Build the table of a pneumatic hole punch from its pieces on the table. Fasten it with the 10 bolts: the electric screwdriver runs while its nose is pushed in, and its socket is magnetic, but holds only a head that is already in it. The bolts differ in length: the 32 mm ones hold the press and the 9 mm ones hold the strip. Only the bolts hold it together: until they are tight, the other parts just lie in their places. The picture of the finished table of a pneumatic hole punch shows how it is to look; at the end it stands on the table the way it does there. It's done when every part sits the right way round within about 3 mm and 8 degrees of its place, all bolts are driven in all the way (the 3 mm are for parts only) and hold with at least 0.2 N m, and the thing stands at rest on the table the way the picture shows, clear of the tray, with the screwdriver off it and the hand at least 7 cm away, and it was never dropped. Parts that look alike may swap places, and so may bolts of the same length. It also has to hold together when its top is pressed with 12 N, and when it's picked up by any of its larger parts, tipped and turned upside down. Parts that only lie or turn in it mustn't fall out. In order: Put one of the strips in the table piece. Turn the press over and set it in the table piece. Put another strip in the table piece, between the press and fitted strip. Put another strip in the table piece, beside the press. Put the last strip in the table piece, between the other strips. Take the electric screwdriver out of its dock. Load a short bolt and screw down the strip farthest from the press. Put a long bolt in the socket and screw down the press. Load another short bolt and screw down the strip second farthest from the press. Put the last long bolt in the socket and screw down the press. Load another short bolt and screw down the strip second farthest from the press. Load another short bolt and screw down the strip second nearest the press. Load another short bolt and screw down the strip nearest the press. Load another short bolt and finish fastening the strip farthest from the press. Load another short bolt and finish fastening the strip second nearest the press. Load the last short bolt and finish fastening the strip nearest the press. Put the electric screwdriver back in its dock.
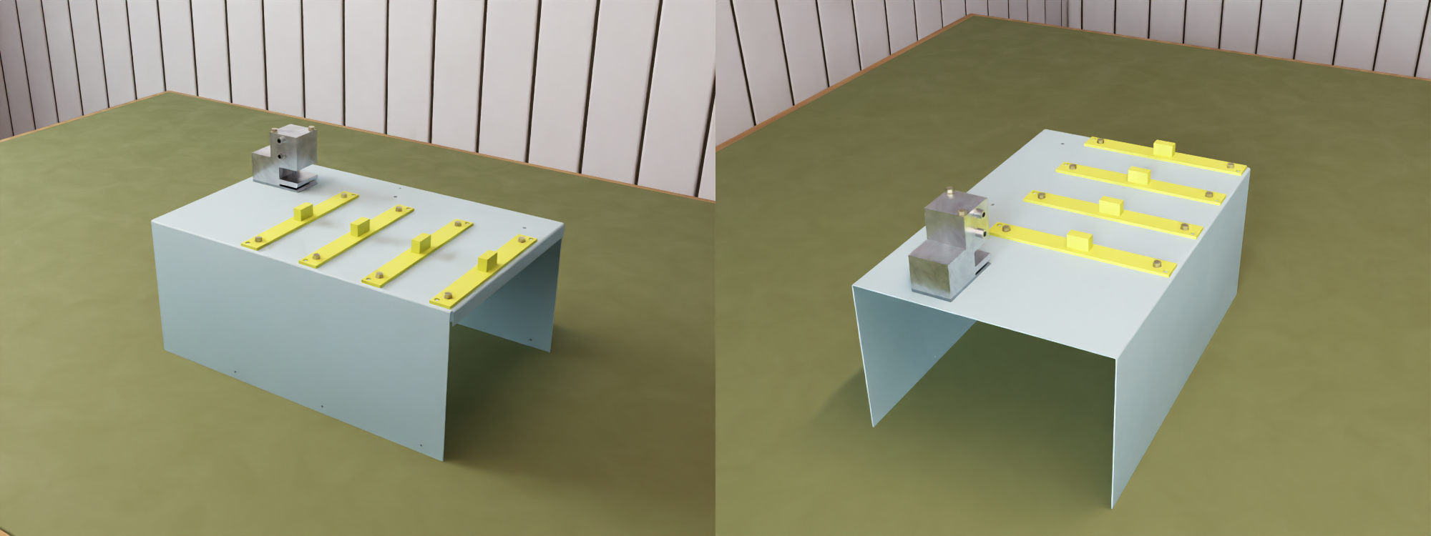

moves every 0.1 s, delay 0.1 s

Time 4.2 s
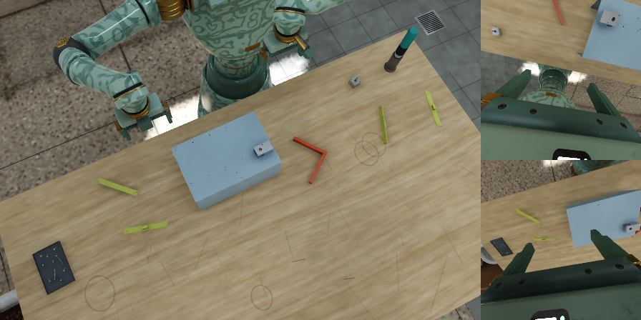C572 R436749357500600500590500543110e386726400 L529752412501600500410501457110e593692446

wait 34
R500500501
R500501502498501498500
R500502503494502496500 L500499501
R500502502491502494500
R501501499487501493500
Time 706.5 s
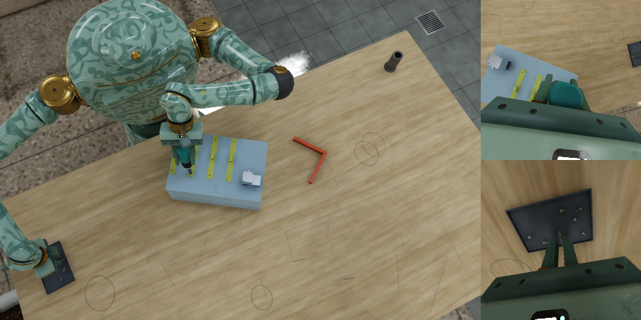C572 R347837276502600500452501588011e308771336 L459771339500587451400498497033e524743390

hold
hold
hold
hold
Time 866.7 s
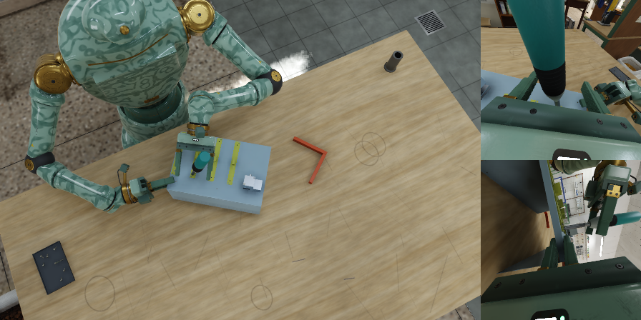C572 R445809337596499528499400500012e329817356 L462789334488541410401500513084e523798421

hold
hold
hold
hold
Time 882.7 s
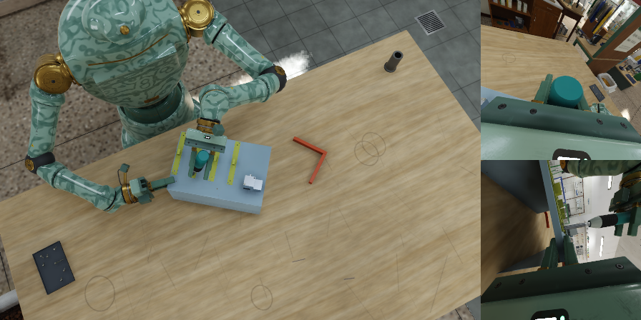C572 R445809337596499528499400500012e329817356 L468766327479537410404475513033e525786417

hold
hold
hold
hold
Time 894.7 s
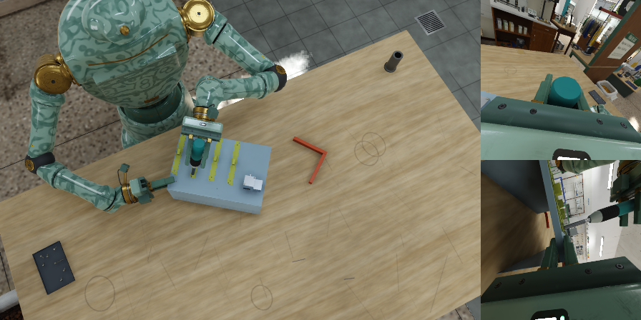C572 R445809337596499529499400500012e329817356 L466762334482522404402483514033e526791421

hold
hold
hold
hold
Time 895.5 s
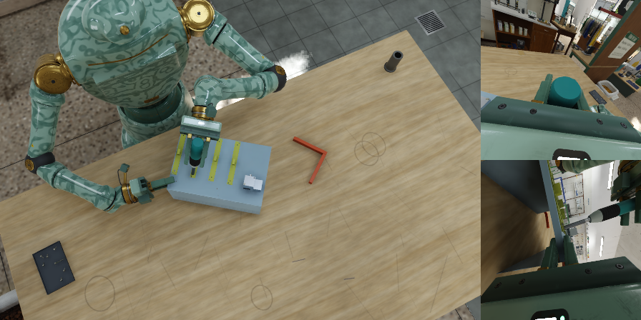C572 R445809337596499529499400500012e329817356 L466762335483521404402485514033e525791420

L496499503499500497500
L498499503
hold
hold
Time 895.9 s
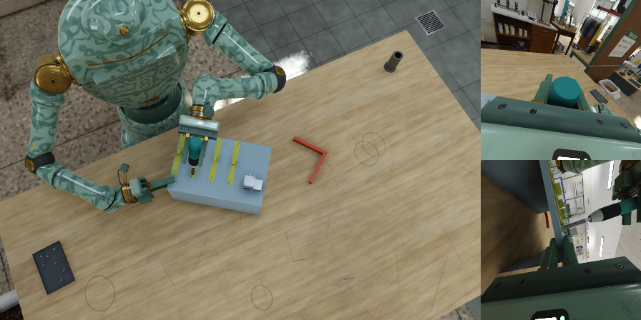C572 R445809337596499529499400500012e329817356 L464762335483521404402487514033e525791420

hold
hold
hold
hold
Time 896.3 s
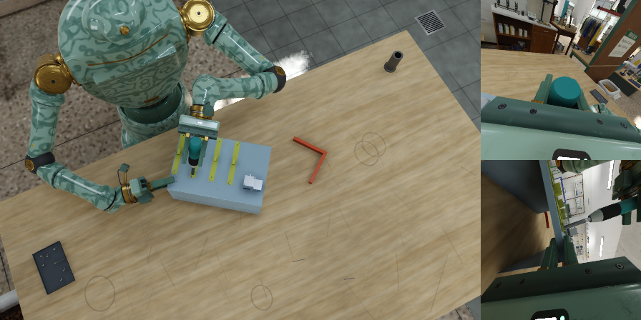C572 R445809337596499529499400500012e329817356 L464762335483521404402487515033e525791420

hold
hold
hold
hold
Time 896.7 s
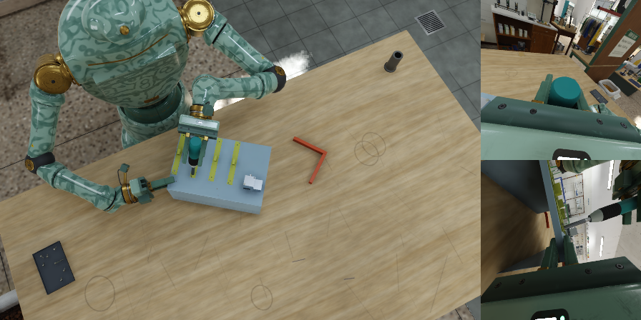C572 R445809337596499529499400500012e329817356 L464762335483521404402487515033e525791420

hold
hold
hold
hold
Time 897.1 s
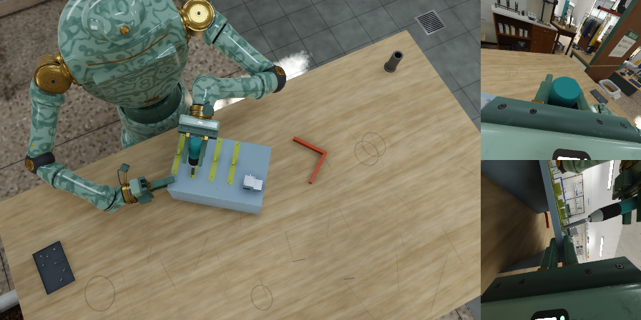C572 R445809337596499529499400500012e329817356 L464762335483521404402488514033e525791420

hold
hold
hold
hold
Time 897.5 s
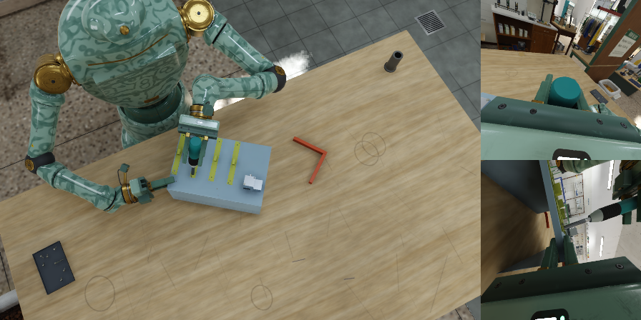C572 R445809337596499529499400500012e329817356 L464762335483521404402487514033e525791420

hold
hold
hold
L501500501499500500500
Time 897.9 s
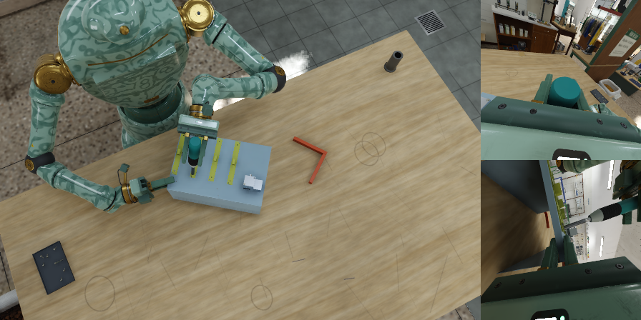C572 R445809337596499529499400500012e329817356 L464762335483521404402488514033e525790420

L500500501
hold
hold
hold
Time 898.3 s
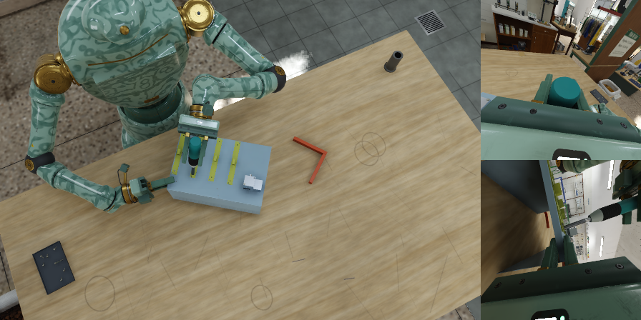C572 R445809337596499529499400500012e329817356 L464762335483521404402488514033e525791420

hold
hold
hold
hold
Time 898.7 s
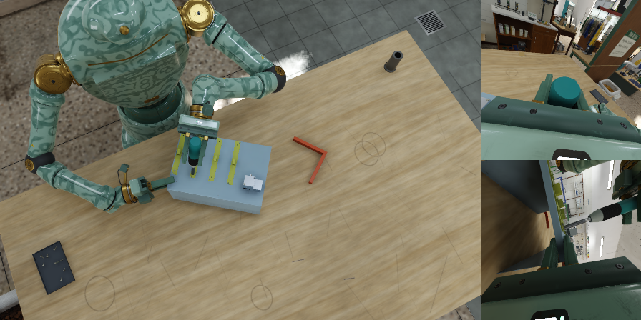C572 R445809337596499529499400500012e329817356 L464762335483521404402488514032e525791420

hold
hold
hold
hold
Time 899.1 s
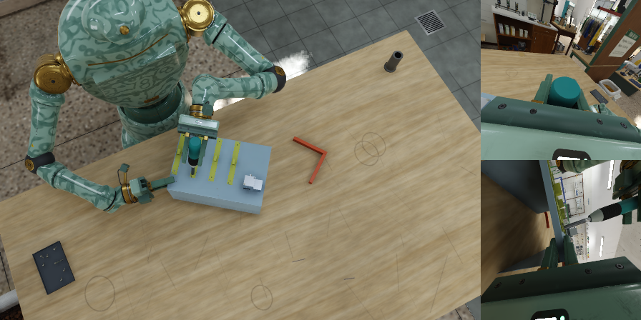C572 R445809337596499529499400500012e329817356 L464762335483521404402488514033e525791420

L500501501
hold
L500500501
hold
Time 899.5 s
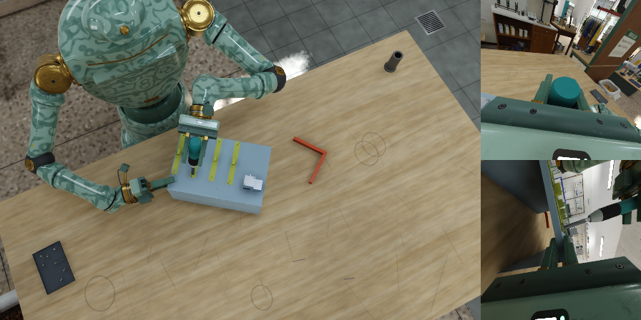C572 R445809337596499529499400500012e329817356 L464762335483521404402488515033e525791420

hold
hold
hold
hold
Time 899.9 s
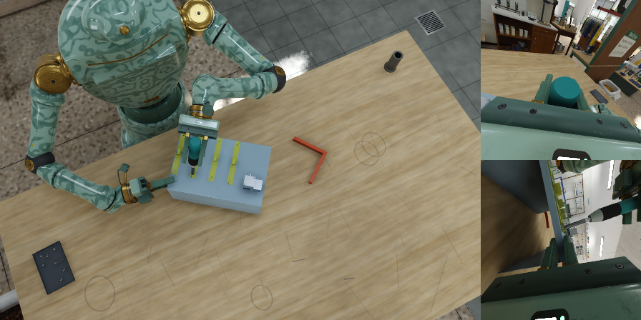C572 R445809337596499529499400500012e329817356 L464762335483521404402487515033e525791420

hold
hold
hold
hold
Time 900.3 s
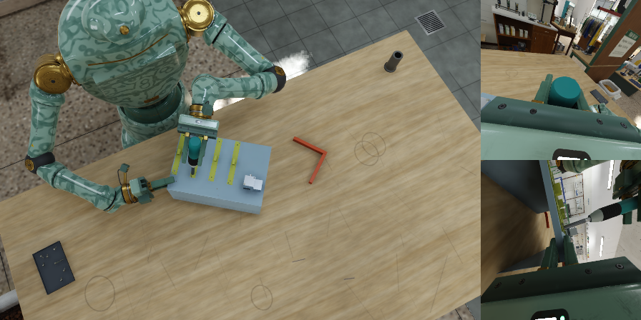C572 R445809337596499529499400500012e329817356 L464762336483521404402488514033e525791420

L500500499501500500500
L500501497502500500500
L500501495503500500500
L499501495503500499500
